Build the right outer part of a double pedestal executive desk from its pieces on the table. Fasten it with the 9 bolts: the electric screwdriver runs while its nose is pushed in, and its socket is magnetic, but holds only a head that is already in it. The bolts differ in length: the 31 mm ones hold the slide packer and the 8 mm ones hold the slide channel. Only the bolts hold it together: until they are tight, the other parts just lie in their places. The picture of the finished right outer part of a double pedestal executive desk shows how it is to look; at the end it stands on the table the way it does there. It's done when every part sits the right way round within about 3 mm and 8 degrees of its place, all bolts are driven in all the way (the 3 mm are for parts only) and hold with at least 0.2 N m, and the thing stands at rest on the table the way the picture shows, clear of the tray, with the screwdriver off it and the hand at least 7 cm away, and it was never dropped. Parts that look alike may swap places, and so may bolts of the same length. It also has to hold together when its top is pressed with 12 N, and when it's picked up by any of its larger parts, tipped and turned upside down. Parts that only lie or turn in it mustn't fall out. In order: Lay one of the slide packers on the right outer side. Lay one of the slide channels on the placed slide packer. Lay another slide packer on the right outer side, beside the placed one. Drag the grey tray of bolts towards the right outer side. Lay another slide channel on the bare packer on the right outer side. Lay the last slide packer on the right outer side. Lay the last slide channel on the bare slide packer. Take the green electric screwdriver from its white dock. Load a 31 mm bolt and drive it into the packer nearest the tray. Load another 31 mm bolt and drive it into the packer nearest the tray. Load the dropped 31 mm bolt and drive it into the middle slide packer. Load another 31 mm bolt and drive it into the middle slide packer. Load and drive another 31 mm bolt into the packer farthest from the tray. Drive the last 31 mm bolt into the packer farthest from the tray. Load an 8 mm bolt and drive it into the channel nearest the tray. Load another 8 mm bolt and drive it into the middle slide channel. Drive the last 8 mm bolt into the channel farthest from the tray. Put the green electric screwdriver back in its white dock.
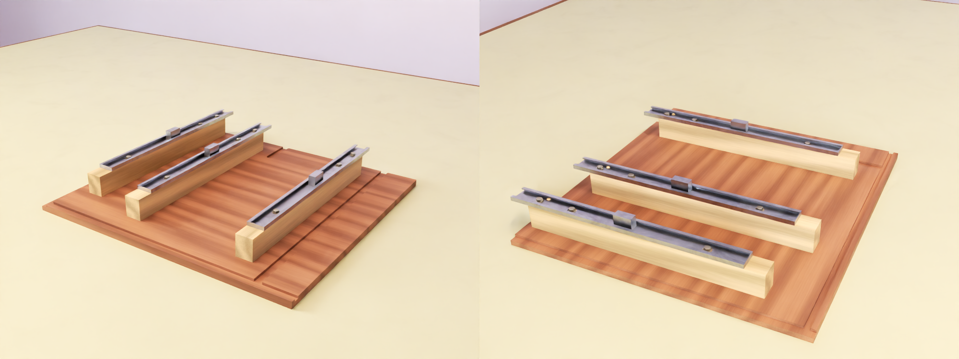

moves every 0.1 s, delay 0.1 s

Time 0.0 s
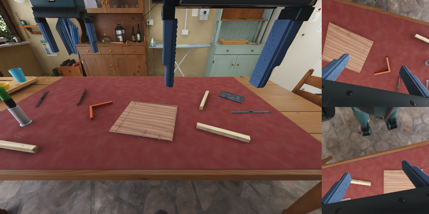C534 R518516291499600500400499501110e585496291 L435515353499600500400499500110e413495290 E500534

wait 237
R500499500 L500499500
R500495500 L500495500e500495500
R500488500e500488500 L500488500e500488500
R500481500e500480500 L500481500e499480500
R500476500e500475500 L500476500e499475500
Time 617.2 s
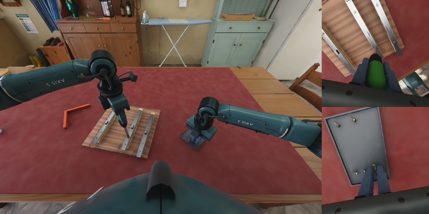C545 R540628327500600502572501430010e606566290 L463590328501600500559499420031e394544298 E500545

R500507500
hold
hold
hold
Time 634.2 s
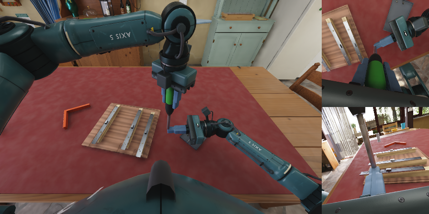C545 R506603324400508502502500600000e603594261 L508566324500600500571500429031e434522313 E500545

L500500500500513500500
L500500500500512500500
L500501500500512500500
L500501500500512500500
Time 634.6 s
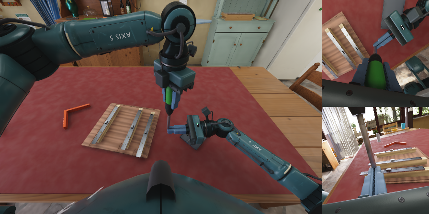C545 R506603324400508502502500600002e603594261 L508566324500600500556500417031e434523313 E500545

L500501500500512500500
L500501500500512500500
L500501500500512500500
L500501500500506500500
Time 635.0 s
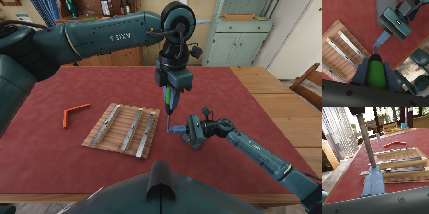C545 R506603324400508502502500600000e603594261 L508566324500600500539500408031e434523313 E500545

L500500500500493500500
L500501500500484500500
L500501500500482500500
L500501500500486500500
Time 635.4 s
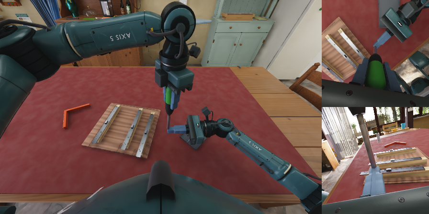C545 R506603324400508501501500600000e603594261 L508566324500600500555500416031e434523313 E500545

L500501500500493500500
hold
hold
hold
Le500505501
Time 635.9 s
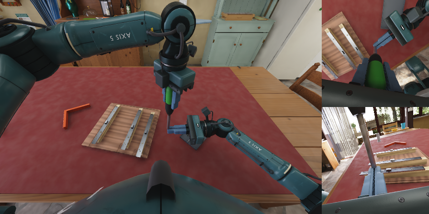C545 R506603324400508502502500600002e603594261 L508566324500600500560500420031e434523313 E500545

hold
hold
hold
hold
hold
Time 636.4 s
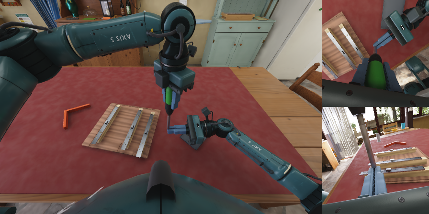C545 R506603324400508502502500600002e603594261 L508566324500600500560500420031e434524313 E500545

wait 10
R500499500500500501514
R500499500500499500508
R500500499
hold
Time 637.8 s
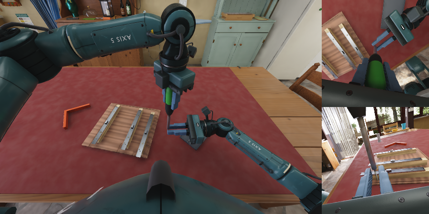C545 R506603324400508501501500600011e603594262 L508567324500600500560500420031e434524313 E500545

R500502499500500500497
hold
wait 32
R501501500
R504501500
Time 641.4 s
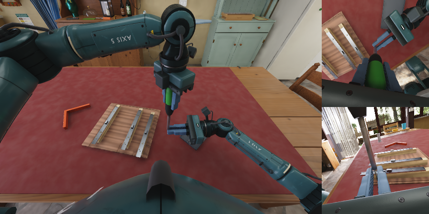C545 R506603324400507501501499600010e603594261 L508567324500600500560500420031e434524313 E500545

R508501500 L499498501
R513501500498501498500 L494499503
R516501500495501496500 L487500507
R516502501490501494505 L481500511
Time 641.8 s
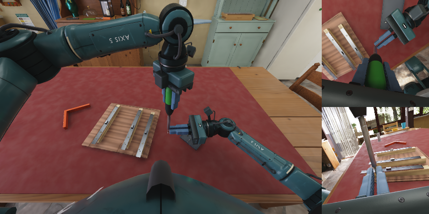C545 R510603324400510501502502600005e606592260 L506567325500600500560500420031e432525313 E500545

R514503501485502491507 L474500515
R510505502481504487500 L469501519
R508506502478506485500 L466501521
R508506502477507485500 L464501522
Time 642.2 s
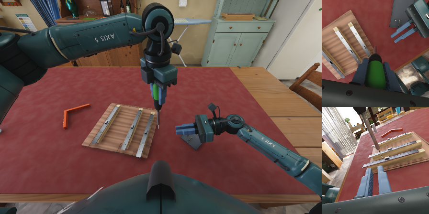C545 R516605325403526502509526596012e613583263 L494567332500600500560500420031e422526311 E500545

R508506502476509485500 L463501522
R507506502477510484500 L462501523
R508506502478511484505 L462500524
R508507502479513484500 L462501523500500499500
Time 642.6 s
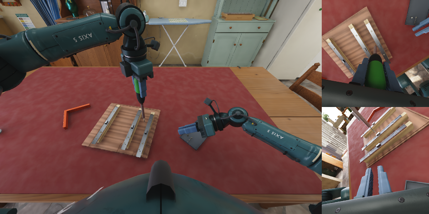C545 R519608326412548502531553579014e617574269 L478568343500600500560500420031e411528307 E500545

R508507502479514485497 L462502523
R508506502480515485500 L462502523
R508506502481517484500 L463502523
R508507502482518484500 L463503522
